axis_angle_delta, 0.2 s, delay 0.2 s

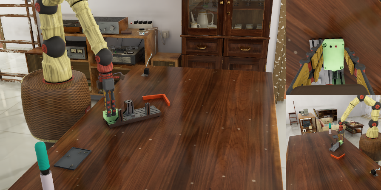R 431 -205 71, 0 0 -100, -67 74 0, 50. Base. Camera 1088 -1634 809, -29 87 -39, 95 30 -4

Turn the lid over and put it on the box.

position: 0.1 0.1 0.1; gripper: 6.5
base: 0.0 0.0 0.0
